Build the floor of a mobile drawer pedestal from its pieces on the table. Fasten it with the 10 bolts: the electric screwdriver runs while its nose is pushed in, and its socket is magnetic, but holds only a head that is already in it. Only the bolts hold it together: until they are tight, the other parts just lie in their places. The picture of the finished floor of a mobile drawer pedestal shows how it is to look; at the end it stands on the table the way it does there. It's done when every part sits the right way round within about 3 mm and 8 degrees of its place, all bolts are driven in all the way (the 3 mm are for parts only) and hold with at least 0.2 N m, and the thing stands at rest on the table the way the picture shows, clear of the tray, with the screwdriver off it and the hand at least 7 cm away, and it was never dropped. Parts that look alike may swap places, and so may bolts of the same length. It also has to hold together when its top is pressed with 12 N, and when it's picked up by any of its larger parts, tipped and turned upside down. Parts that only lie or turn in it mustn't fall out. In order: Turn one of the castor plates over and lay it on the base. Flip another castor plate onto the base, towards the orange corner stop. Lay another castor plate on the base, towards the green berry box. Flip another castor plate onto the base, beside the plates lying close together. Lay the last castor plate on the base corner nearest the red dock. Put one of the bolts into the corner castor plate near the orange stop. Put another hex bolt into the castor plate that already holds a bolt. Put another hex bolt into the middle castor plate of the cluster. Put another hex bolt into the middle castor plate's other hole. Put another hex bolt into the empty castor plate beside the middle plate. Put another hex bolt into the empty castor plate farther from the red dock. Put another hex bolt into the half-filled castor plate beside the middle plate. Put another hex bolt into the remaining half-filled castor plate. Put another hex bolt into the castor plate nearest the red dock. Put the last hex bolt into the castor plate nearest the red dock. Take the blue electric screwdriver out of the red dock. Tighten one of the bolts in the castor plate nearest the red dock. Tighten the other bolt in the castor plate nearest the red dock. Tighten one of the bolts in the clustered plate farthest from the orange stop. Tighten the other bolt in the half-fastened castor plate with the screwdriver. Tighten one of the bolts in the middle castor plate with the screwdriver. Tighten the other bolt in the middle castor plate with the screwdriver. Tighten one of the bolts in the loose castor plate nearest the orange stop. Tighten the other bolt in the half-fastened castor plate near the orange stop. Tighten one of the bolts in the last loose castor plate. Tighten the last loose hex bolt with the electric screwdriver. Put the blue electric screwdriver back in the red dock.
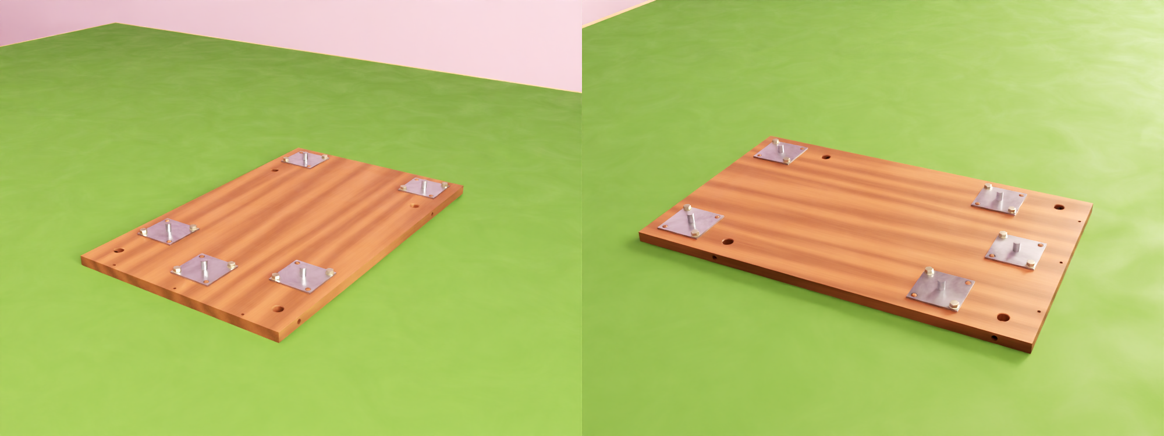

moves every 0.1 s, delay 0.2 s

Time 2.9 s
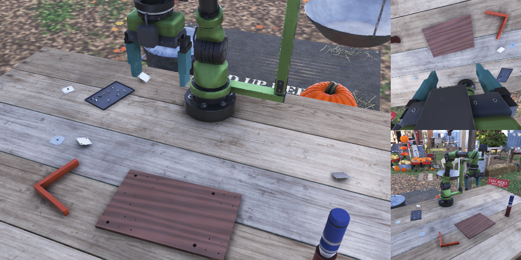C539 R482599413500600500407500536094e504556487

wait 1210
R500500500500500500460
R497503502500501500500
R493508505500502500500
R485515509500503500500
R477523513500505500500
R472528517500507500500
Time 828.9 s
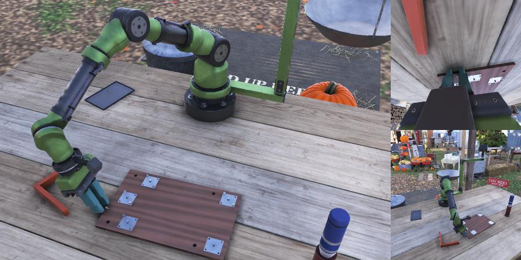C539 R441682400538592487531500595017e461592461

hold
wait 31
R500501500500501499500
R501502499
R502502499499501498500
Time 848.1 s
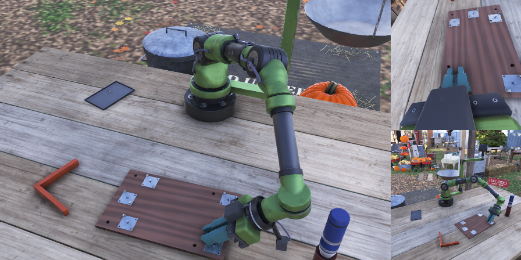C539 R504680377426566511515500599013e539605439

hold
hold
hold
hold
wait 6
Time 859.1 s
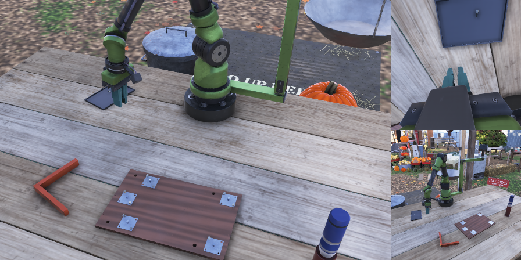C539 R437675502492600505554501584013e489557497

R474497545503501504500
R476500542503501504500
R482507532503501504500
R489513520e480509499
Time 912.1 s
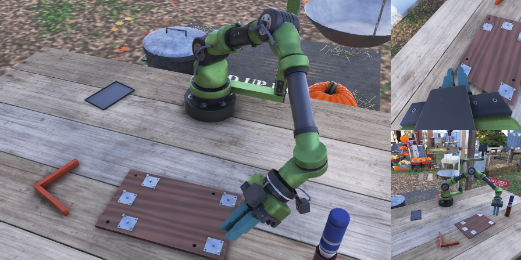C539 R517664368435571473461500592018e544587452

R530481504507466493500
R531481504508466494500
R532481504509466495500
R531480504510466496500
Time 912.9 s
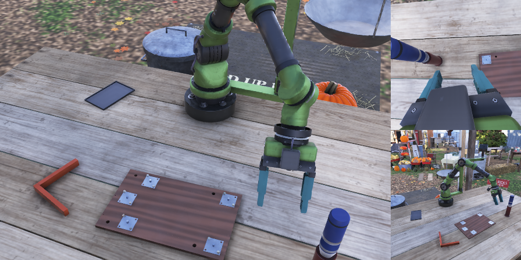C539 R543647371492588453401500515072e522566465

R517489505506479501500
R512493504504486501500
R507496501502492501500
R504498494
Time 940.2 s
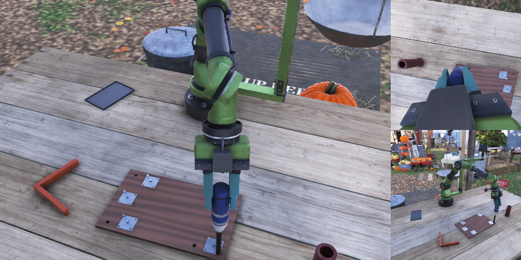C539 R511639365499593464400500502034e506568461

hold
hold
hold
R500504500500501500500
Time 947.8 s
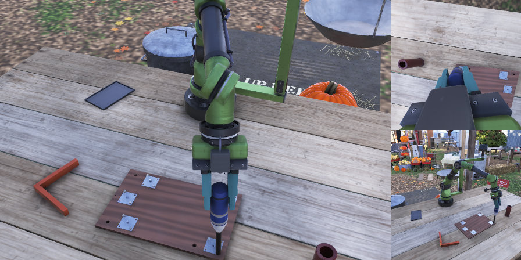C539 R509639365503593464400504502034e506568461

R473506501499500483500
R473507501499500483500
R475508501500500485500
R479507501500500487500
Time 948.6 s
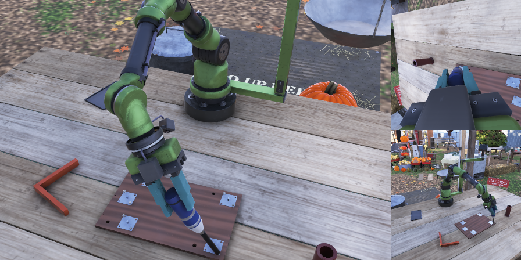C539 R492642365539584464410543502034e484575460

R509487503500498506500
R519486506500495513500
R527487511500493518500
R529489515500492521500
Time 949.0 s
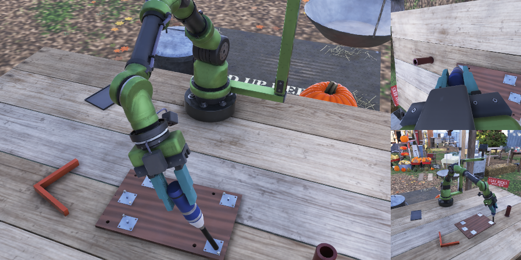C539 R494638366534587465407536500034e486573461

R526493515499493519500
R521496514498495515500
R515498511498496510500
R510498507499497506500
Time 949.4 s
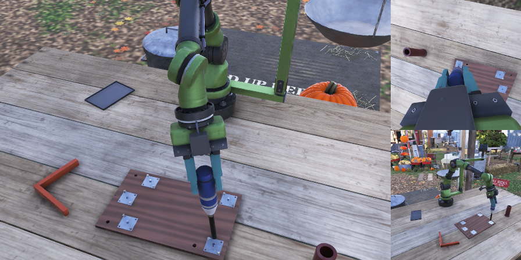C539 R505634372512593466401509490034e499565466

R504499503500499503500
hold
R500499500
hold
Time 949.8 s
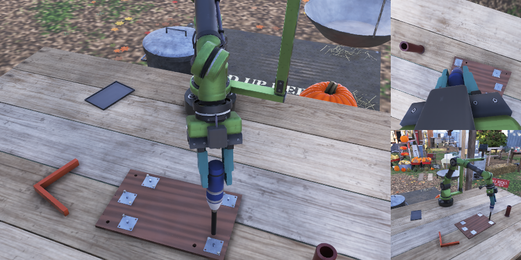C539 R509634374505594465401500487034e503563470

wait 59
R498501500500501500500
R493504501500504500500
R491505502500506500500
R495504502500507500500
R499502501500507500500
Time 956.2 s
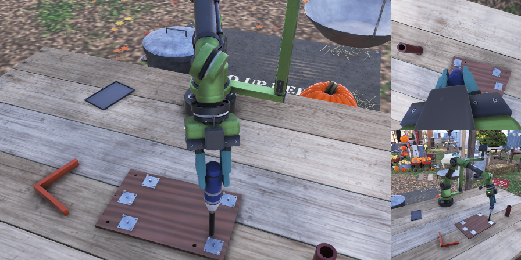C539 R507635374504594465400500490034e503563470

R500501500500507500500
R499501500500506500500
hold
R500500501
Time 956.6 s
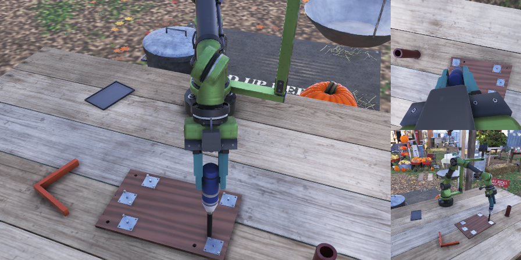C539 R506636375500593464400500501034e504562470

hold
hold
hold
R501500501
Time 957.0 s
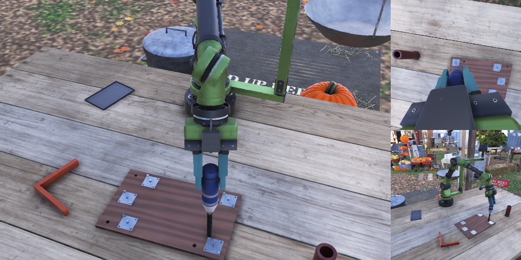C539 R506637375500593465400501502034e504562470

hold
hold
R500500501
R500499501
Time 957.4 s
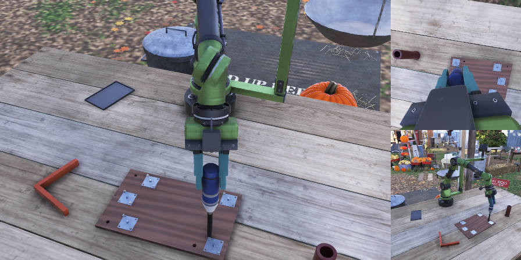C539 R506637375500593464400500502034e504562470

R499498500
R500496499500499500500
R501493500
R503491499500496500500
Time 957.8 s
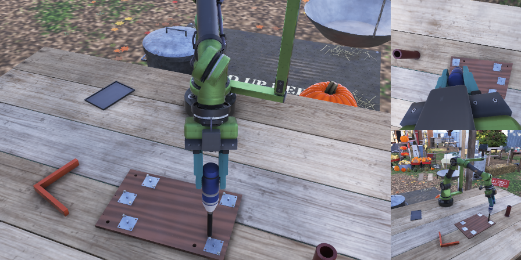C539 R506637375500594465400501502034e504562470

R506493498499491500500
R507496498500489500500
R505498499500491500500
R503498499500495500500
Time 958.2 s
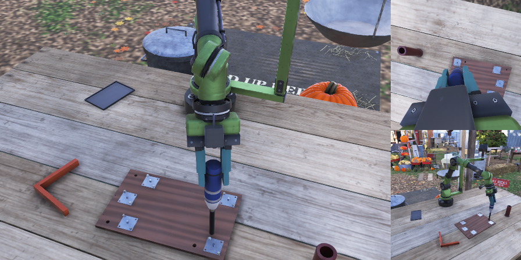C539 R508634375503593464400501493034e504562471

hold
hold
hold
hold
hold
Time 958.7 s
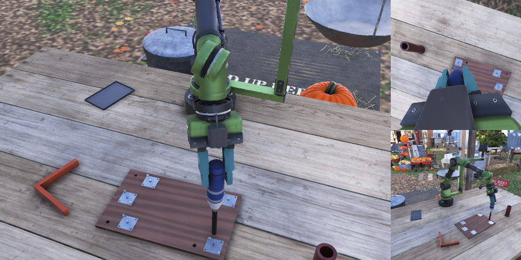C539 R509634374505593465401501487034e503562470

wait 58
R496501500500501500500
R490503500500504500500
R488504500500506500500
R493503500500507500500
R498503500500507500500
R500503500500507500500
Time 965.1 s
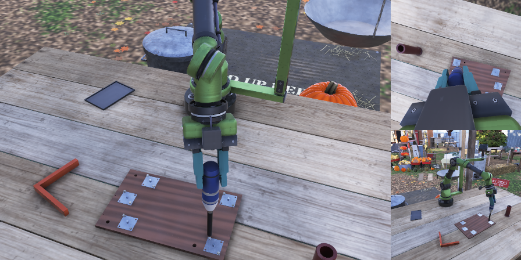C539 R506635374504593464400501492034e503563470

R500502501500506500500
R500501501
R500500501
R500500501
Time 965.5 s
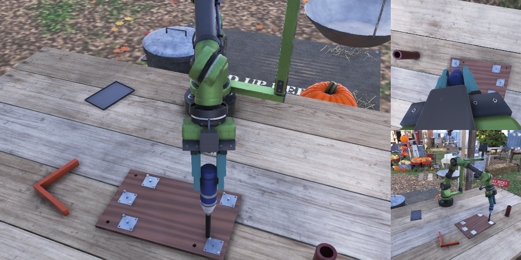C539 R505637374500593464400501502034e504563470

hold
R500499501
R500500501
hold
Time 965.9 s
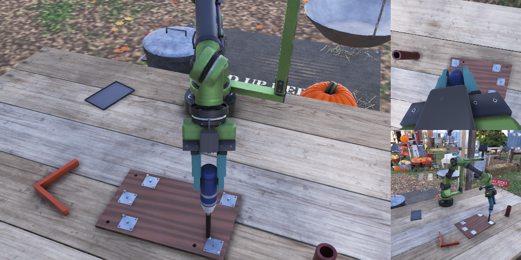C539 R505637375500593464400501502034e504562470

R500500500
hold
hold
R500498500
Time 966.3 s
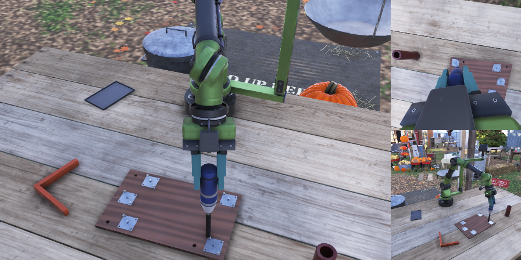C539 R505637375500593464400501502034e504562470

R501495500500499500500
R501492500500498500500
R504491499500495500500
R509494499500491500500
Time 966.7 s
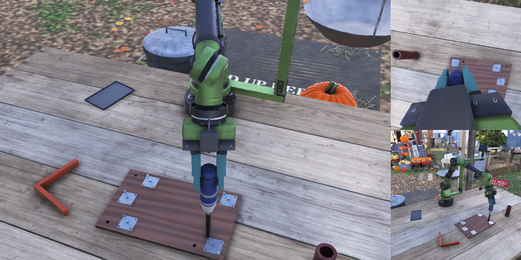C539 R505636375500593464400501501034e504562470

R510497499500490500500
R506498499500492500500
R503498499500495500500
R502499500
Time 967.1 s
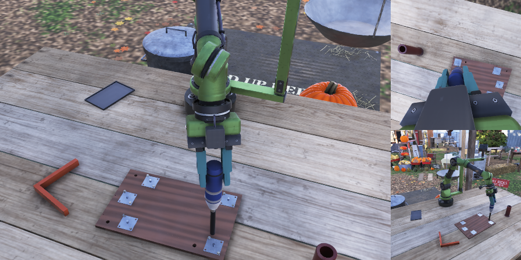C539 R508634374504593465400501491034e504562470

hold
hold
hold
hold
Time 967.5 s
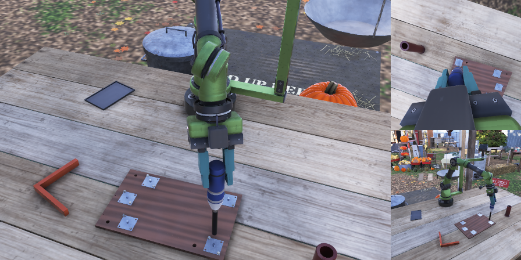C539 R509634374505593465401501486034e503563470

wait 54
R498500500
R494502499500503500500
R490504499500506500500
R493505499500507500500
R497505499500507500500
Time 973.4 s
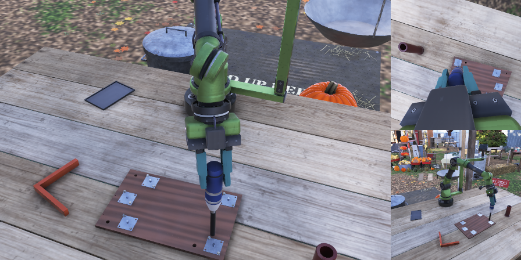C539 R508635374504593465401501489034e503563470

R499503500500507500500
R498502500500507500500
R500504500
R501508501
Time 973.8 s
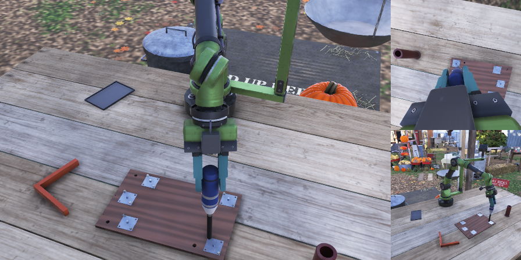C539 R506637374501593464400501500034e504563469

R500508501
hold
R500506500
hold
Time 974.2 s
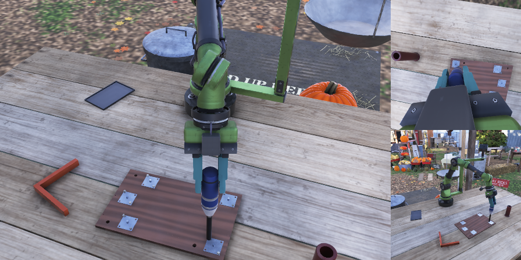C539 R506638373499593464400500502034e504563469

R503506500
hold
hold
R500505500
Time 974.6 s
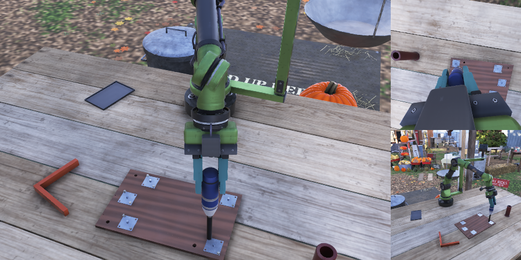C539 R506639374500594465400501502034e504563468

hold
hold
R500505500
hold
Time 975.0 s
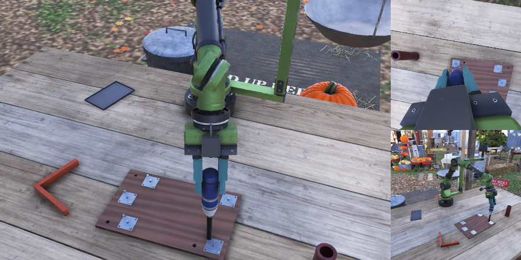C539 R506639374500594465400500502034e504563469

R500506500
hold
hold
hold
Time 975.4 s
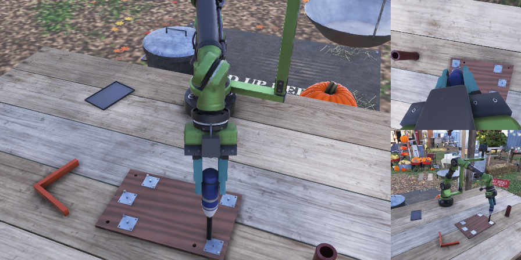C539 R506639374500594465400500502034e504563468

hold
hold
R500505500
hold
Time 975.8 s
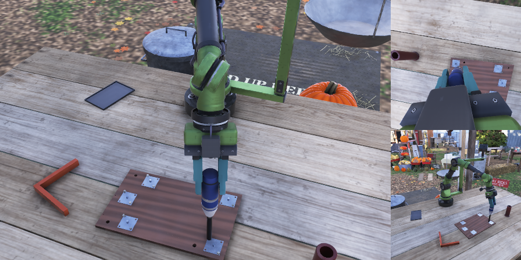C539 R506639374500594465400500502034e504563468

R500506500
hold
hold
hold
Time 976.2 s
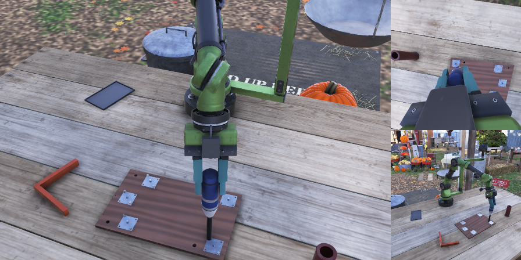C539 R506639374500594465400500502034e504563468

hold
hold
hold
hold
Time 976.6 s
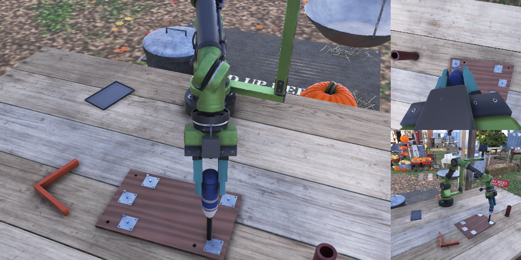C539 R506639374500594465400500502034e504563468

hold
hold
hold
hold
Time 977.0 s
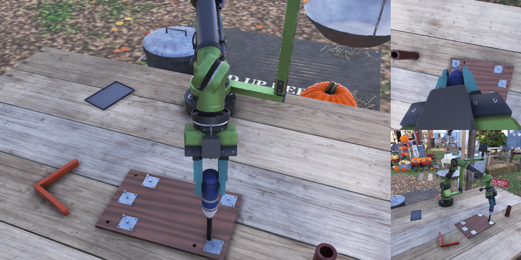C539 R506639374500594465400500501034e504563468

hold
hold
hold
hold
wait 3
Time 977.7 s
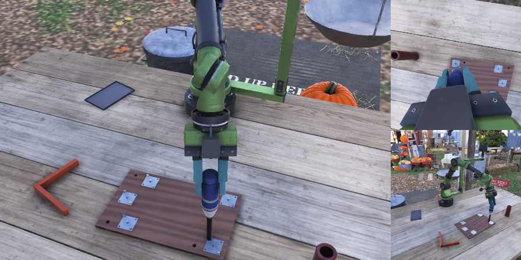C539 R506639374500594465400500502034e504563468

hold
hold
hold
hold
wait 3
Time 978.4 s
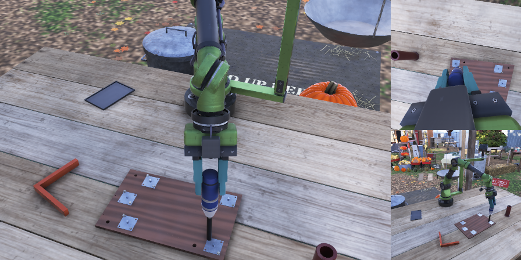C539 R506639374500594465400500502034e504563468

hold
hold
hold
hold
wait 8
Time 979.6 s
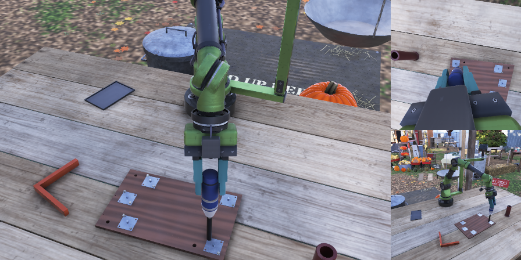C539 R506639374500594465400500502034e504563468

hold
hold
hold
hold
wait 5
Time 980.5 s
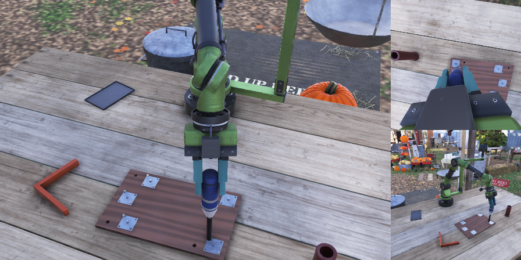C539 R506639374500594465400500502034e504563468

hold
hold
hold
hold
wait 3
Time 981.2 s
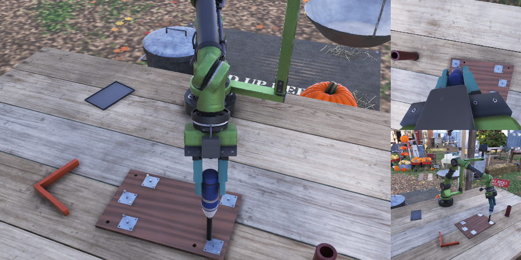C539 R506639374500594465400500502034e504563468

hold
hold
hold
hold
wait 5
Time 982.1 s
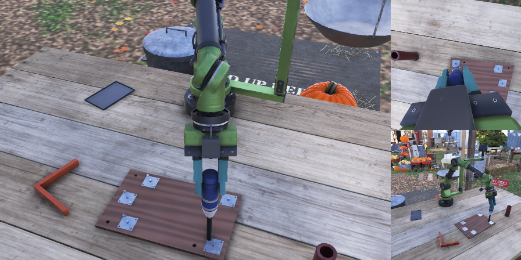C539 R506639374500594465400500502034e504563468

hold
hold
hold
hold
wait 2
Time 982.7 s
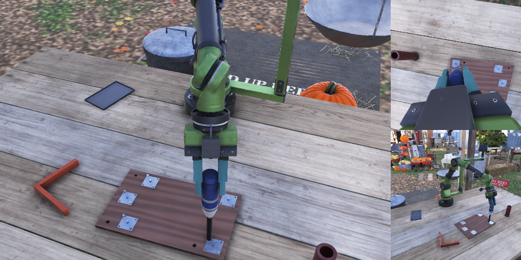C539 R506639374500594465400500502034e504563468

hold
hold
hold
hold
hold
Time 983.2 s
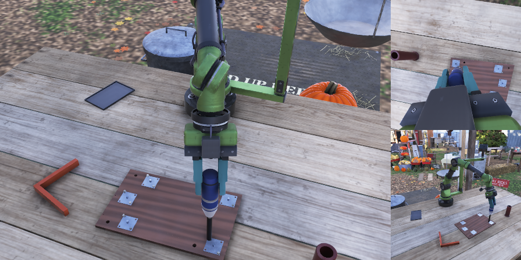C539 R506639374500594465400500502034e504563468

hold
hold
hold
hold
